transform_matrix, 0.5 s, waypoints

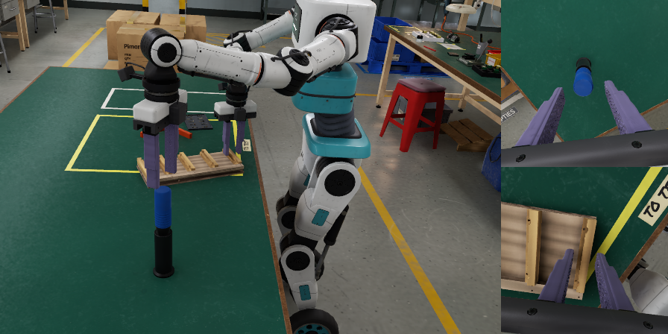R 320 95 46, 2 0 -100, -90 -43 -1, 34. L 458 660 251, 0 0 -100, -34 -94 0, 62. Base. Camera 314 1519 724, -4 -89 -46, -100 0 7
right matrix: 0.431 -0.902 0.017 0.320 -0.903 -0.431 -0.001 0.095 0.008 -0.014 -1.000 0.046; gripper: 0.034
left matrix: 0.939 -0.344 0.004 0.458 -0.344 -0.939 -0.004 0.660 0.005 0.002 -1.000 0.251; gripper: 0.062
base: 0.000 0.000 0.000

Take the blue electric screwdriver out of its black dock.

right matrix: 0.666 -0.746 0.006 0.341 -0.746 -0.666 0.003 0.033 0.002 -0.006 -1.000 0.076; gripper: 0.021
left matrix: 0.939 -0.344 0.004 0.458 -0.344 -0.939 -0.004 0.660 0.005 0.003 -1.000 0.251
